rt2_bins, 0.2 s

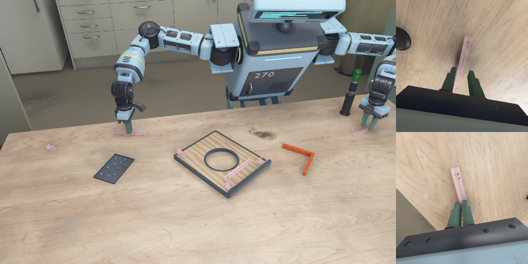R 184 -700 20, 1 0 -100, 96 -27 1, 6. L 375 360 33, 0 0 -100, 95 32 0, 28. Base. Camera 1377 -587 876, -79 13 -60, 18 98 -1

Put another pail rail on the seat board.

0 128 129 147 128 128 127 244 128 128 128 128 128 128 190 128 128 128
